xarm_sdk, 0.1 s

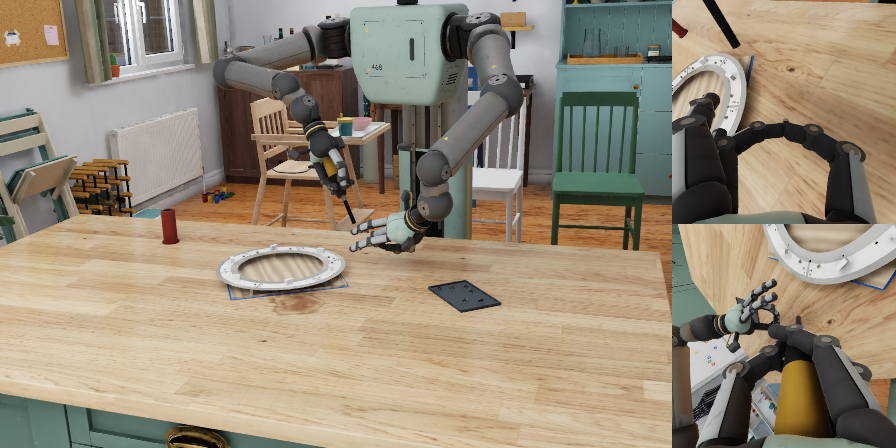R 497 60 185, 22 63 -75, -38 -65 -66, 21, tips 0 -3 143, 23 -7 140, 0 36 147, -23 -8 141. L 530 198 51, -27 -73 -63, -70 60 -39, 0, tips 0 9 129, 23 -78 145, 0 -5 130, -23 -78 145. Base. Camera 1987 1095 622, -78 -56 -28, -57 82 -4
right.set_servo_cartesian([496.7, 59.6, 185.2, -138.6, 5.1, -25.5])
right.set_gripper_position(144)
right.move_thumb(0.0, -2.8, 143.3)
right.move_index(23.0, -7.3, 140.2)
right.move_middle(0.0, 36.2, 146.7)
right.move_ring(-23.0, -7.9, 140.8)
left.set_servo_cartesian([529.5, 197.8, 51.3, -148.1, -42.2, -153.0])
left.set_gripper_position(0)
left.move_thumb(0.0, 8.6, 128.6)
left.move_index(23.0, -77.9, 144.8)
left.move_middle(0.0, -5.3, 130.3)
left.move_ring(-23.0, -77.7, 144.9)
base.move(0.0, 0.0, 0.0)

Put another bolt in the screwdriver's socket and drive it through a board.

right.set_servo_cartesian([483.2, 59.0, 190.1, -132.1, 2.6, -21.1])
right.set_gripper_position(42)
right.move_thumb(0.0, 15.1, 132.4)
right.move_index(23.0, -7.1, 140.2)
right.move_middle(0.0, 8.0, 139.2)
right.move_ring(-23.0, -8.9, 140.8)
left.set_servo_cartesian([519.6, 169.3, 58.0, -165.7, -56.8, -126.9])
left.move_thumb(0.0, 5.6, 125.9)
left.move_index(23.0, -78.2, 144.7)
left.move_middle(0.0, 1.4, 126.3)
left.move_ring(-23.0, -77.8, 144.7)
